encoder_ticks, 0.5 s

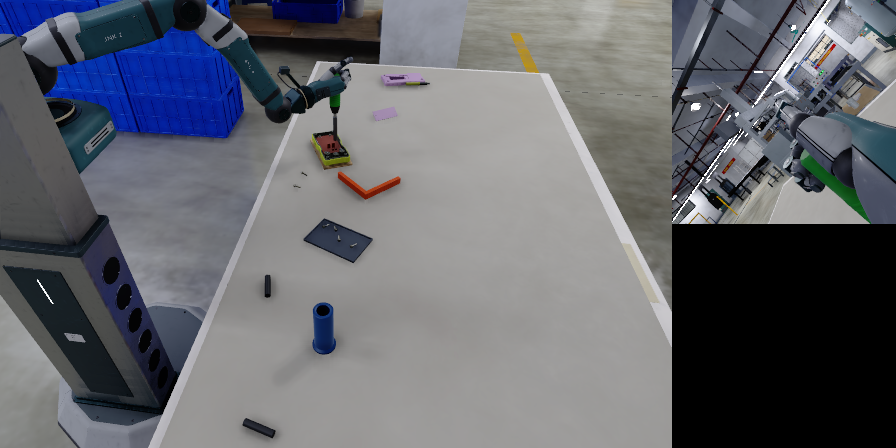R joints 51 73 79 -71 90, 567 -571 1014, 96 -23 14, -25 -97 9, 0, tips 67 94 79, 22 41 75, 4 40 74. Torso joints 710. Base. Camera -722 -729 1551, 74 10 -66, 13 -99 0
2627,2878,2948,1235,3077,0,67,94,79,22,41,75,4,40,74,710,0,0,2048

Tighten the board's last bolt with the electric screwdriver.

2649,2884,2936,1245,3075,0,64,96,79,22,41,69,5,42,66,710,0,0,2048
